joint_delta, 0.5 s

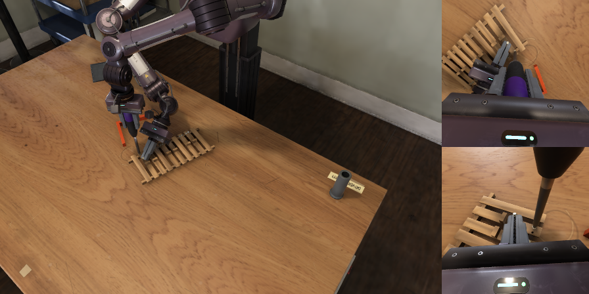R joints 65 13 -122 84 5 -63 -68, 539 37 30, 82 12 -57, 14 -99 -1, 2. L joints 105 2 -123 73 -63 23 13, 541 4 178, 1 0 -100, 51 -86 0, 31. Torso joints 762. Base. Camera 994 727 964, -53 -40 -75, -61 79 1

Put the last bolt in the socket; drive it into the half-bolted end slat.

R509516515527483497495498 L511503506506491506500469 B500500500
